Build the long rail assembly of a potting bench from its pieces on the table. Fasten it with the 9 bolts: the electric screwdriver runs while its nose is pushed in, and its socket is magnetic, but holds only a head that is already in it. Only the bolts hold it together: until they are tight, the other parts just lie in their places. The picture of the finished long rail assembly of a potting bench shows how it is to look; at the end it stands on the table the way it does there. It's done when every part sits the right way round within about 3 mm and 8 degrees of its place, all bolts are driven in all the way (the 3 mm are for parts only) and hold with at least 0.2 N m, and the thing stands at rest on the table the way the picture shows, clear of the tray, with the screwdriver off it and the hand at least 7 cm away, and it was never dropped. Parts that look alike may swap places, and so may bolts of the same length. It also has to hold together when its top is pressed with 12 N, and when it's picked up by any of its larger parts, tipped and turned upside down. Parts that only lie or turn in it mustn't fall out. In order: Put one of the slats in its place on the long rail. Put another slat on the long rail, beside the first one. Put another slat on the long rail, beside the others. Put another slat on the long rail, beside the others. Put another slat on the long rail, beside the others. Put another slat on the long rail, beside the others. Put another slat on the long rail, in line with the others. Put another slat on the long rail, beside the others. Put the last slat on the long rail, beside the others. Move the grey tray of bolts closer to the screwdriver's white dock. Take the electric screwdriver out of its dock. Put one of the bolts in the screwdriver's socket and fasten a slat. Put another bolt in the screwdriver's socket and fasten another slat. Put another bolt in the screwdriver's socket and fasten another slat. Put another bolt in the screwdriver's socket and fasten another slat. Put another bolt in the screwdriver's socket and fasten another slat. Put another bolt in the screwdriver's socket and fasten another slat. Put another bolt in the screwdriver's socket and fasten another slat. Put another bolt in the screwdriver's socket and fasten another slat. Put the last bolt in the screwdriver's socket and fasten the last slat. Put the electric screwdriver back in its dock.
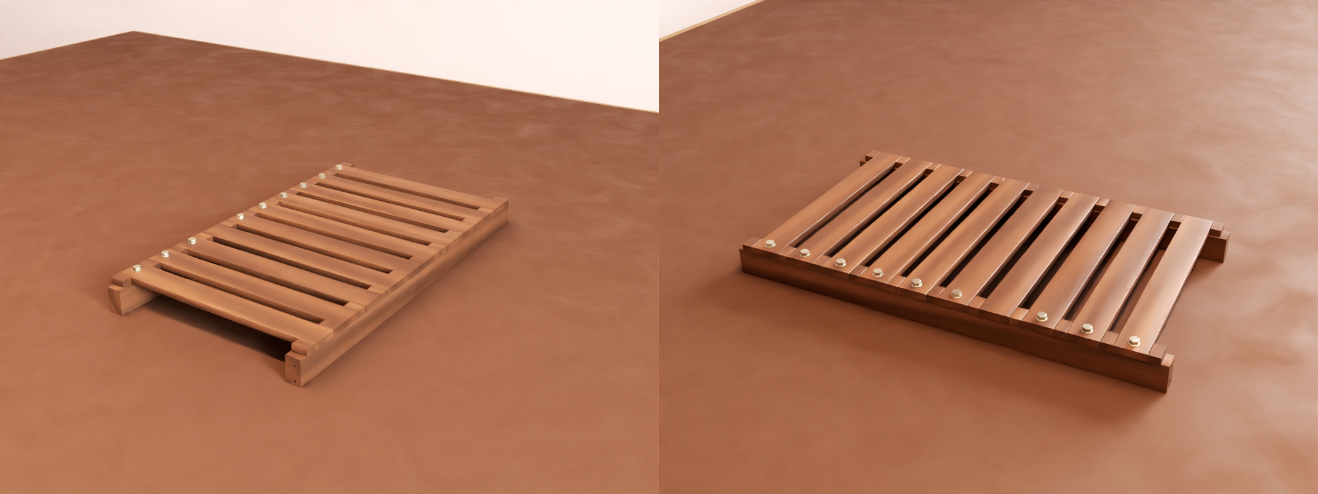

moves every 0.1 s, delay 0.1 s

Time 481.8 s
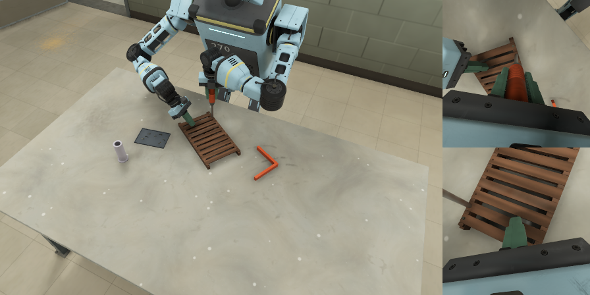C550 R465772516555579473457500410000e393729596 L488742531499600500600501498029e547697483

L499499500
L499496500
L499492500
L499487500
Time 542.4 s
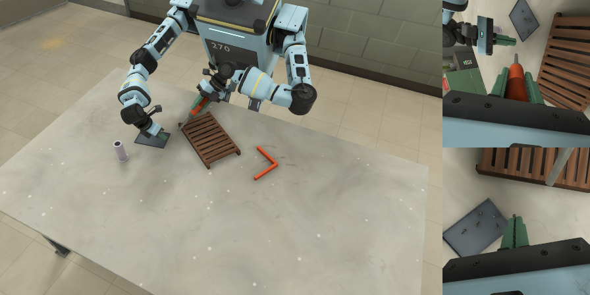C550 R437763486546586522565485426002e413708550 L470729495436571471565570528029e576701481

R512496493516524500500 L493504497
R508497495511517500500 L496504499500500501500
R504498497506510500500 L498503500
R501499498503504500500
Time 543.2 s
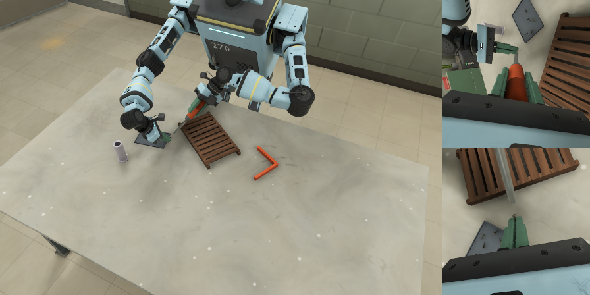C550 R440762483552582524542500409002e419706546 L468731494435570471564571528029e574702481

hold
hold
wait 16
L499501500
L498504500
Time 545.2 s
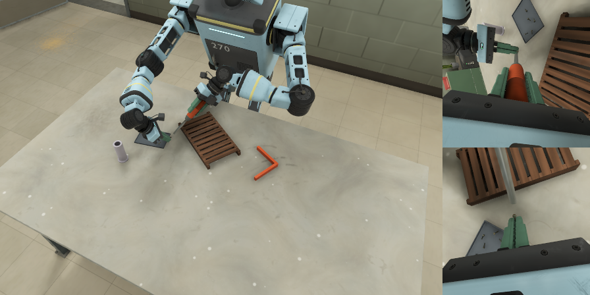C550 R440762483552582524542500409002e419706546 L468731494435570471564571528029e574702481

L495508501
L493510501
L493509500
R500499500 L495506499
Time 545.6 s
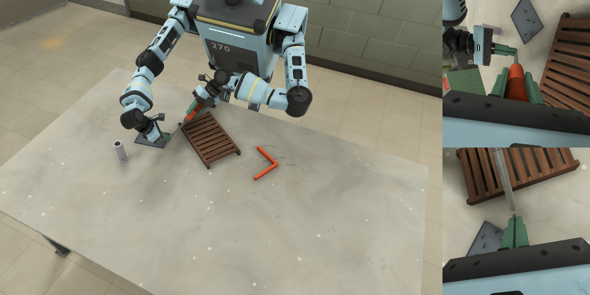C550 R440762483552582524542500409002e419706546 L465735494435570471564571528029e572704482

L497504499
L498502500
L499501501
L498501502
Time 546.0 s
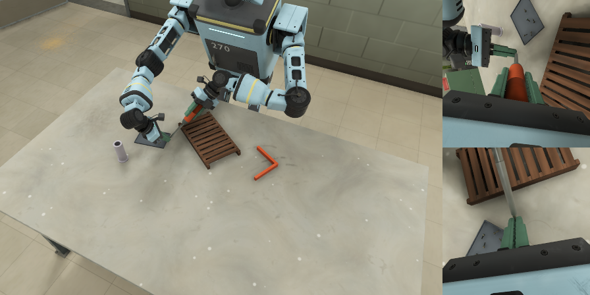C550 R440762483552582524542500409002e419706546 L464737494435570471564571528029e572705482

hold
R501499500 L500502500500500500500
L502502499
L502502498
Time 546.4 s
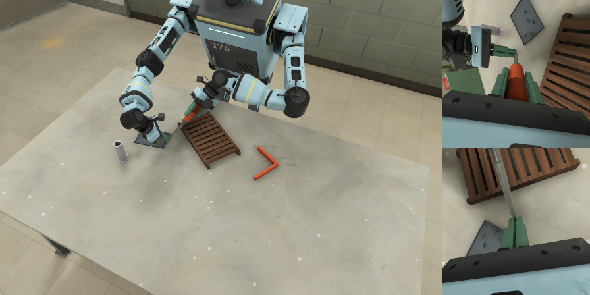C550 R440762483552582524542500409002e419706546 L464737494435570471564572528029e572705482

L500500497
L499499496
L498499497
L497499499
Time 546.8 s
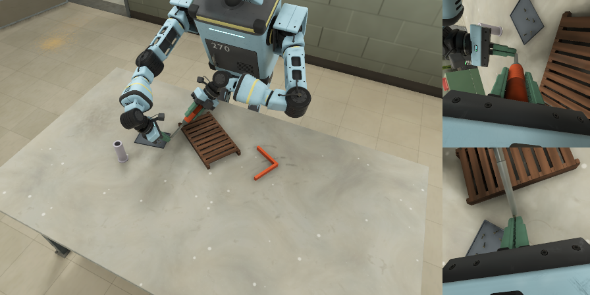C550 R440762483552582524541500409002e419706546 L464737493435570471564571528029e572705482

L497499500
L498499501
L499500502
L499501503
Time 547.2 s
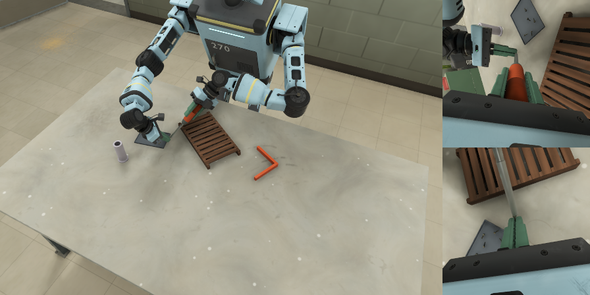C550 R440762483552582524542500409002e419706546 L464736494435570470564571528029e571705482

L499502501
L499503498
L497504497
L495505496
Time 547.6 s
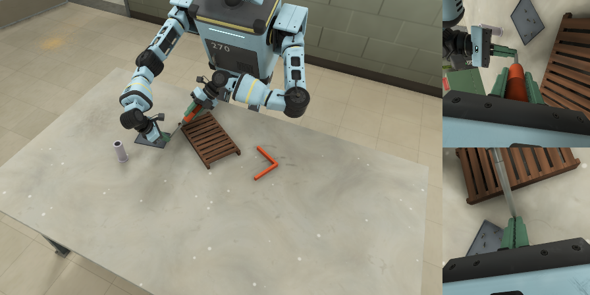C550 R440762483551582524541500409002e419706546 L463737493435570471564572528029e571705482

L495505497
R503498500500500499500
R503497500 L500502499
L502499500
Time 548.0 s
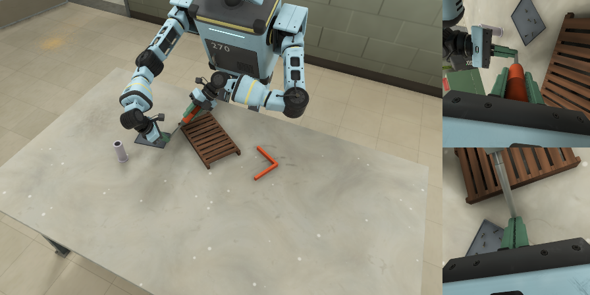C550 R440762483551583523541500409001e419706546 L462738493434570471564572528029e570706482

L502498500
hold
L500500499
hold
hold
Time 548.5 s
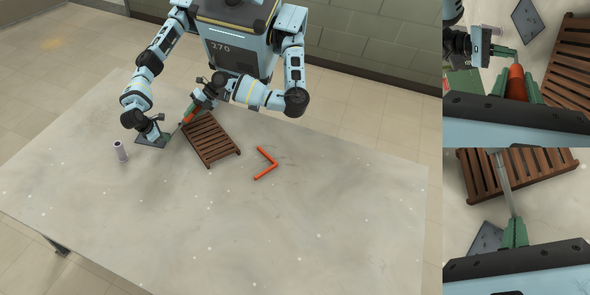C550 R440762483552582524541500409002e419706546 L463737493435570471564572528029e571705482

hold
hold
R500500501500500500516
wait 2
R500500500
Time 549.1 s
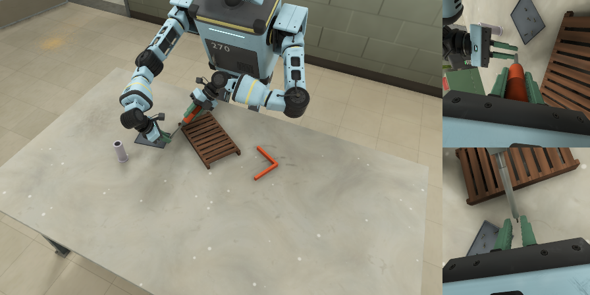C550 R440761483552582524541500409018e418706547 L463737493435570471564571528029e571705482

hold
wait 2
L501499501
L502498501
L504496502
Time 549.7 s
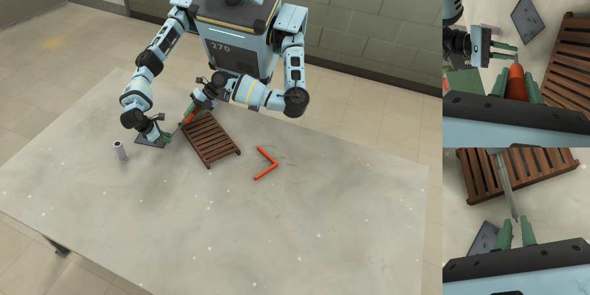C550 R440762483552582524541500409018e419706546 L463737493435570471564571528029e571705482

L507493504500500499500
L514491507502500496500
L522490510504500491500
L530491513507500485500
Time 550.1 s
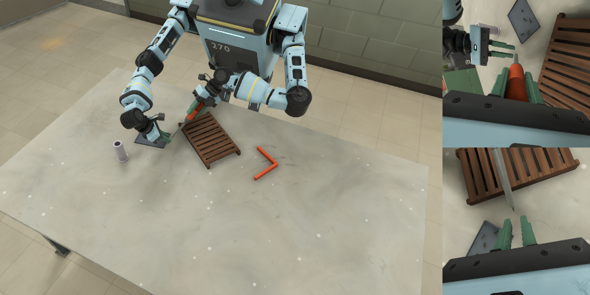C550 R440762483552582524541500409018e419706546 L469734496440575473569566530029e573702481

R501500500 L536492517509500480500
R502500501500501500500 L540494520511500475500e495473495
R505500502500504500500 L542496521512500473500
R512501504500509501500e480510516 L540497520511500474500
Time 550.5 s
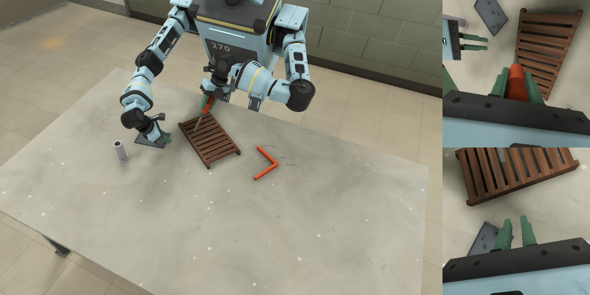C550 R442761483552582522539500408018e417707548 L486731504470594486586533538029e572691479

R521504508500515501500 L536500518510500476500
R529503512499520500500 L527501514508500482500
R534501513499523500482 L518501509505500488500
R538503515499527499500 L511503505503500493500
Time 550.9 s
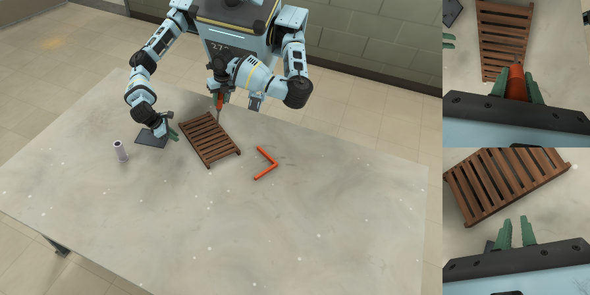C550 R453763488555583507512500401012e406716560 L498732510496600498591504541029e569689478

R541503516499530498500 L505504502502500497500
R540505517500530496500e489518530 L502504501501500498500
R537507515500527495500
R529510512499520496500
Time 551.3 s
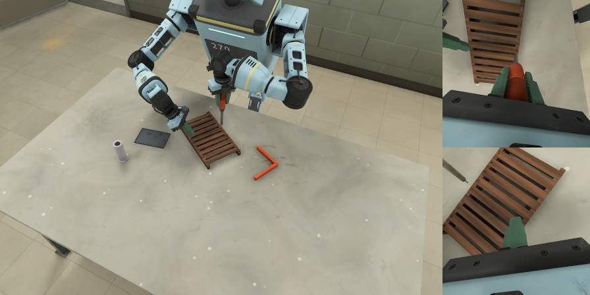C550 R470765495556581481470499405000e402724572 L500733511500600500591500541029e569689478

R520512509500514497500
R511510504500508498500
R504509501500503499500
R501506500
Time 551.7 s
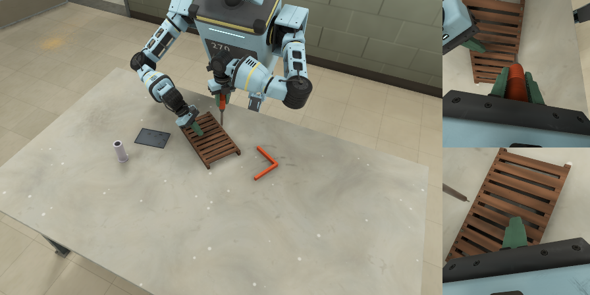C550 R476770497555579473457500410000e403729576 L500733511500600500591500541029e569690478

hold
hold
hold
hold
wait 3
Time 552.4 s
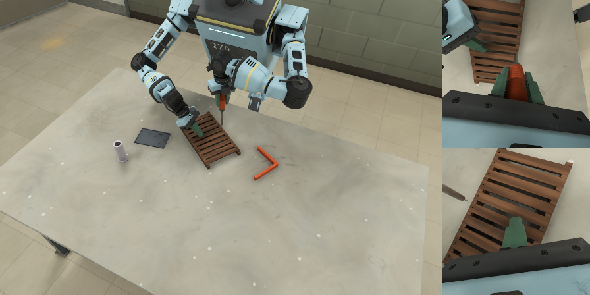C550 R476770497555579474457500410000e403729576 L500733511500600500591500541029e569690478

hold
hold
hold
hold
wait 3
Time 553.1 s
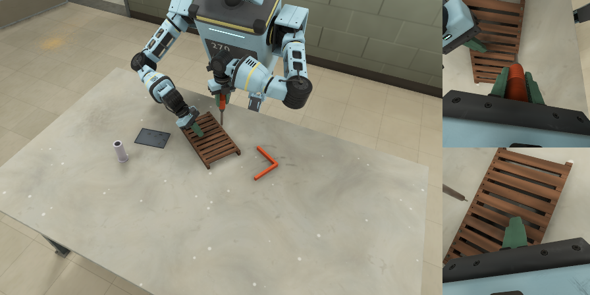C550 R476770497555579474457500410000e403729576 L500733511500600500591500541029e569690478

R500501500
R500503500
R500504501
R500504501
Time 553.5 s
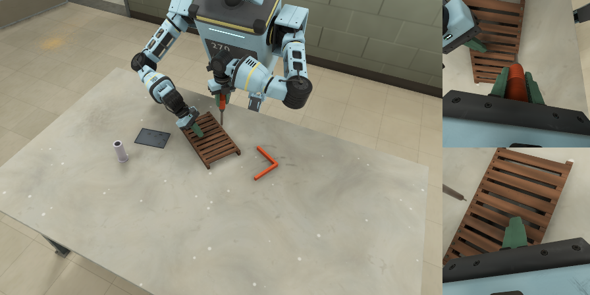C550 R476771497555579474457500410000e403729576 L500733511500600500591500541029e569690478

R500504500
R500504500
R500504500
R500505500
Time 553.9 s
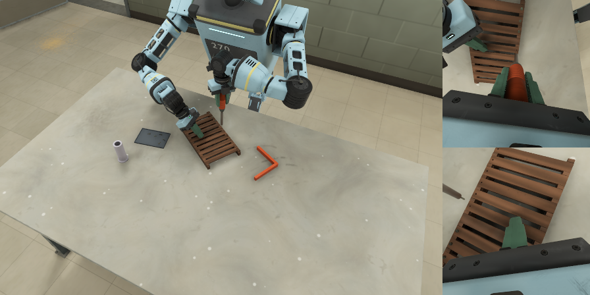C550 R476772497555579473457500410000e403730577 L500733511500600500591500541029e569690478

hold
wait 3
L500499499
hold
hold
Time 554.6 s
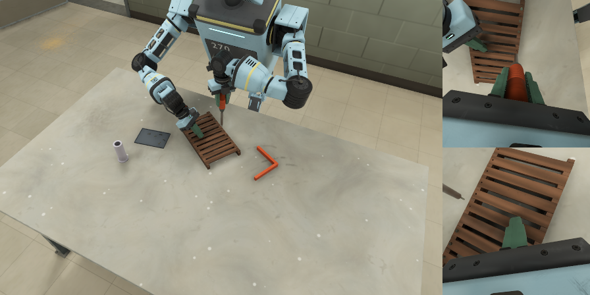C550 R476772497555579473457500410000e403730577 L500733511500600500591500541029e569690478

R500504500
hold
hold
hold
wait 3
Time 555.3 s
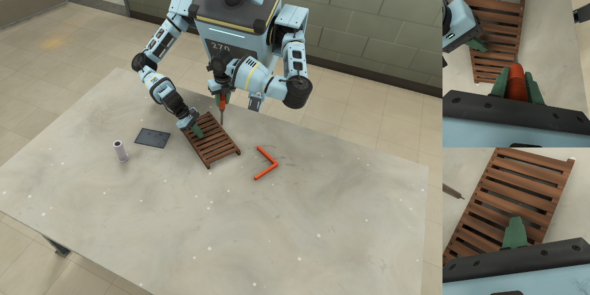C550 R476772497555579473457500410000e403730577 L500733511500600500591500541029e569690478

hold
hold
hold
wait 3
L500501500
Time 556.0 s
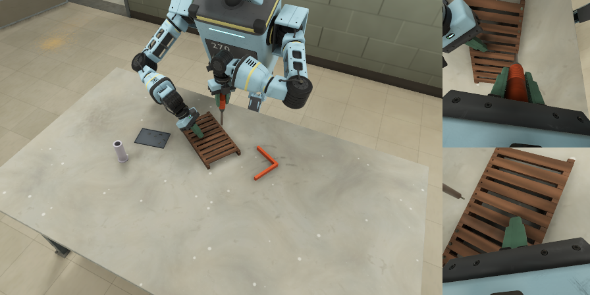C550 R476772497555579473457500410000e403730577 L500733511500600500591500541029e569690478

L499504501
L498507503
L497509504
L497509503
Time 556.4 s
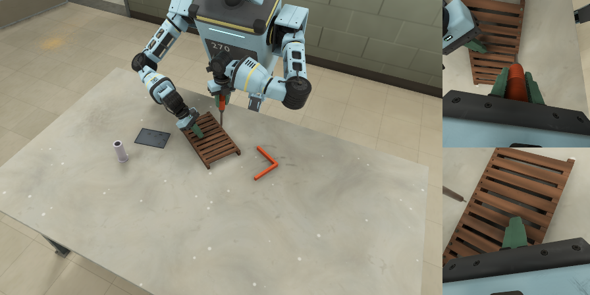C550 R476772497555579473457500410000e403730577 L499736512500600500591500541029e568691479

L498507502
L499504500
L500502499
L500501499
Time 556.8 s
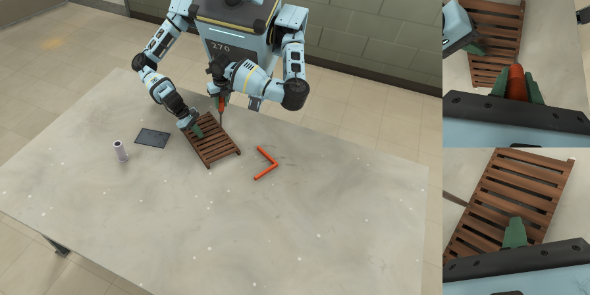C550 R476772497555579473457500410000e403730577 L498739512500600500591500541029e567693479

L500501500
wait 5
L502501500
L503501501
L504501501
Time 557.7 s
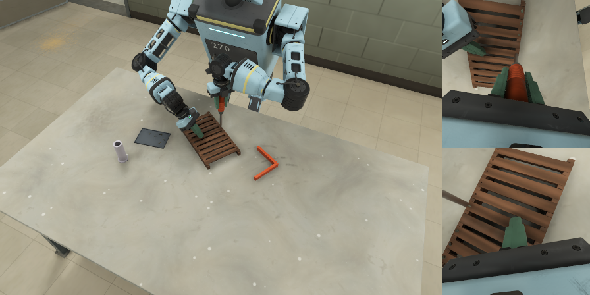C550 R476772497555579473457500410000e403730577 L499739513499600499591501541029e568693479

L503500501
hold
hold
L499499500
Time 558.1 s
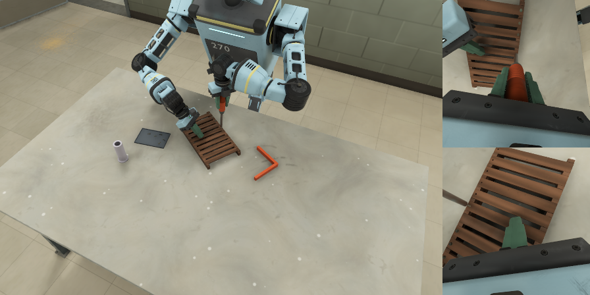C550 R476772497555579473457500410000e403730577 L499739513499600499591502541029e569693479

L497499499
hold
hold
hold
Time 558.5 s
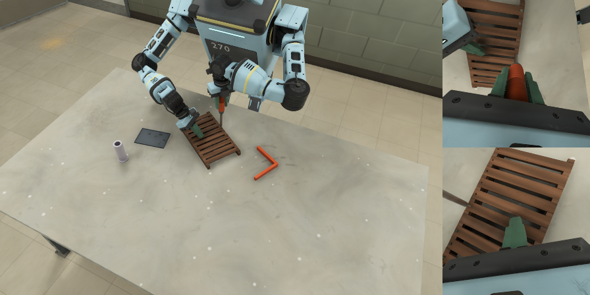C550 R476772497555579473457500410000e403730577 L499739513500600499591500541029e567693479

hold
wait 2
L500501499
L499503499
L499503500
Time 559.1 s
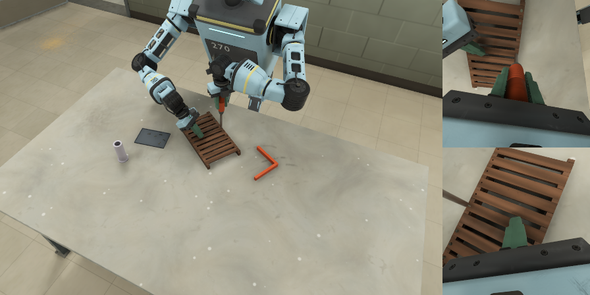C550 R476772497555579473457500410000e403730577 L499740513500600500591500541029e568693479

L500503500
L500503500
L500503500
L500504500
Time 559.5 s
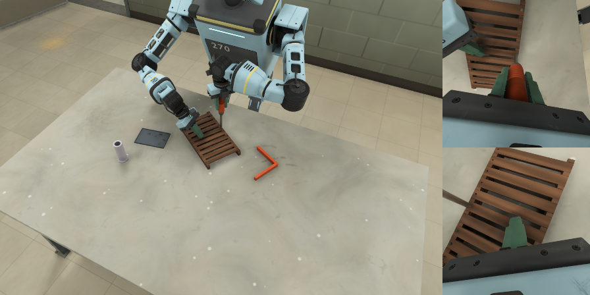C550 R476772497555579473457500410000e403730577 L499740513500600499591500541029e567694479

hold
R500505500
L500503499
L500504499
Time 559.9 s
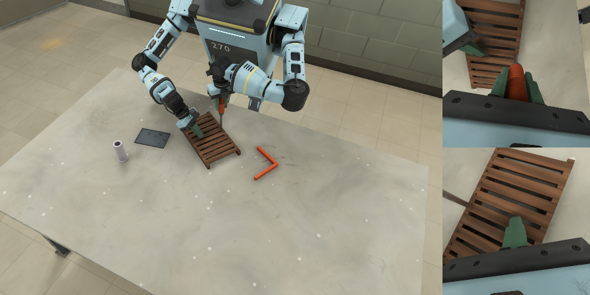C550 R476772497555579473457500410000e403730577 L499741513500600499591500541029e568694479

hold
hold
hold
L500504500
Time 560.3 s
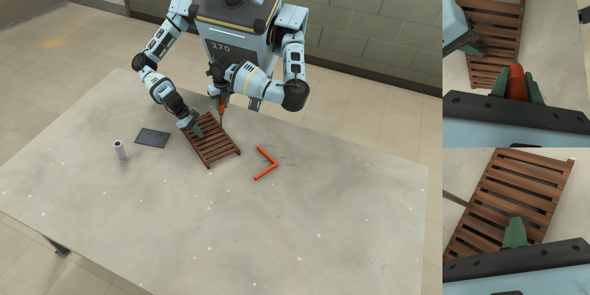C550 R476772497555579473457500410000e403730577 L499741513500600499591500541029e568694479

hold
hold
R500504500
hold
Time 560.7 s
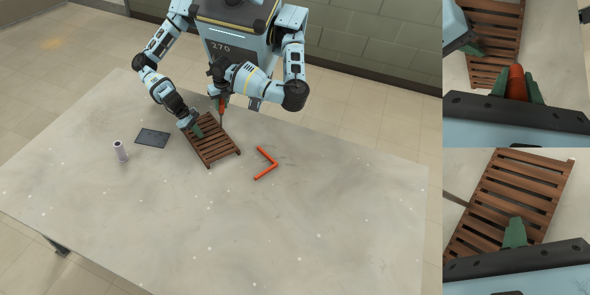C550 R476772497555579473457500410000e403730577 L499741513500600499591500541029e568694479

hold
L500504499
R500505500
hold
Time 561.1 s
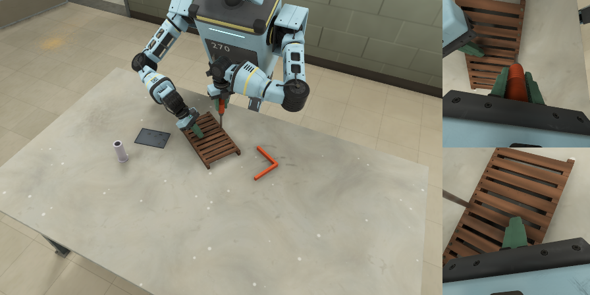C550 R476772497555579473457500410000e403730577 L499742513500600500591500541029e568694479

hold
L500504500
hold
hold
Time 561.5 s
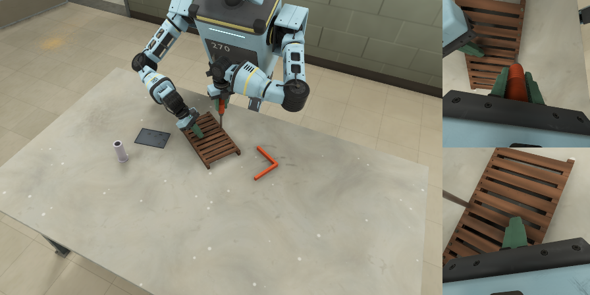C550 R476772497555579473457500410000e404730576 L499742513500600499591500541029e568694479

hold
R500504501
L500504499
hold
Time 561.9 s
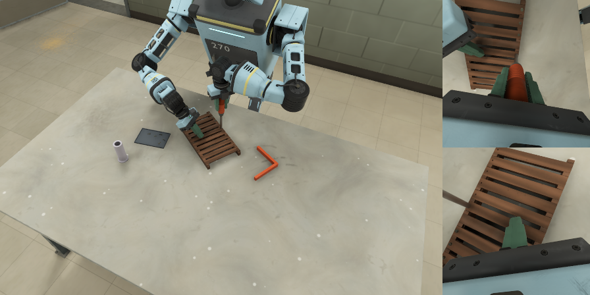C550 R476772497555579473457499410000e403730577 L499742513500600500591500541029e568695479

R500505501
hold
L500504500
hold
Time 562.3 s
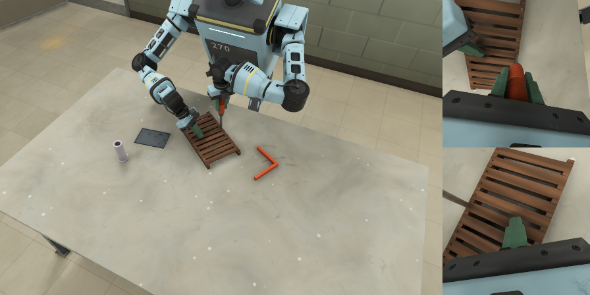C550 R476772497555579473457499410000e403730577 L499742513500600500591500541029e568695479

hold
hold
hold
L500504500
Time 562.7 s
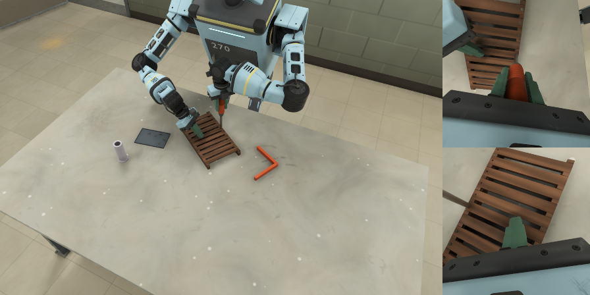C550 R476772497555579473457499410000e403730577 L499742513500600499591500541029e568695479

hold
hold
hold
hold
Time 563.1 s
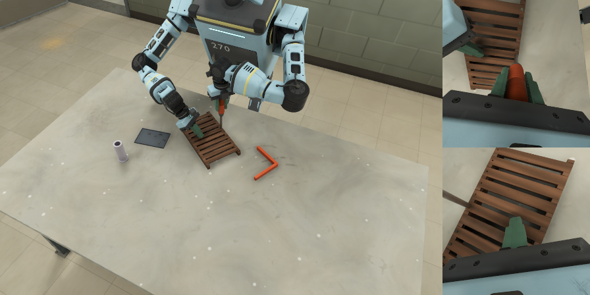C550 R476772497555579473457499410000e403730577 L499742513500600499591500541029e568695479

hold
hold
hold
hold
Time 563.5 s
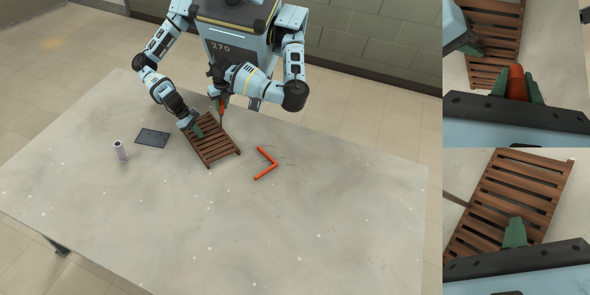C550 R476772497555579473457499410000e403730577 L499742513500600499591500541029e568695479

Le500533508
hold
hold
hold
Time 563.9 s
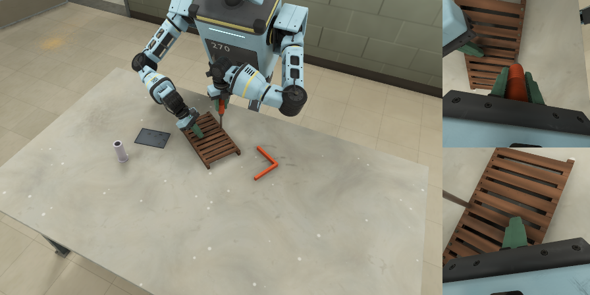C550 R476772497555579473457499410000e403730577 L499742513500600499591500542029e567703481

hold
hold
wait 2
L500502499e502497499
L500500499e502492497
